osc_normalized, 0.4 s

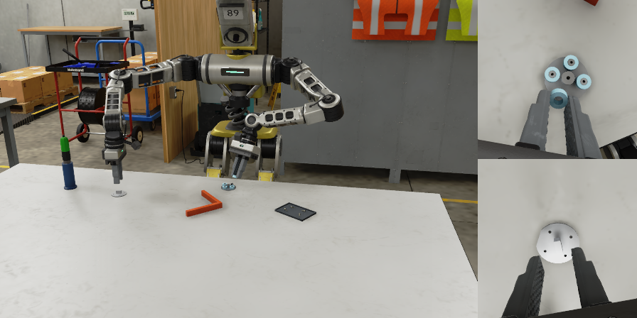R 522 -344 61, 0 -1 -100, 98 19 0, 30. L 363 59 47, 40 -24 -88, -51 -86 0, 17. Base. Camera 2005 431 697, -92 -20 -33, -21 98 -1

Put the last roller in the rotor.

[0.000, 0.000, 0.000, 0.000, 0.000, 0.000, 0.46, -0.015, -0.050, 0.002, -0.027, -0.037, -0.003, 1.00, 0.000, 0.000, 0.000]
